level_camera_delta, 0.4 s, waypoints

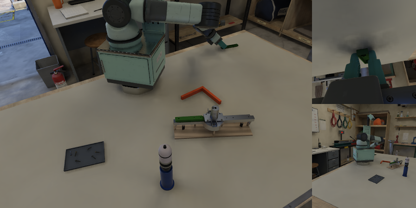R 377 649 1207, 70 70 15, -21 0 98, 18. Camera 670, -5 68 73, 100 7 0

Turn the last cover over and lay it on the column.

R502488498498499507499
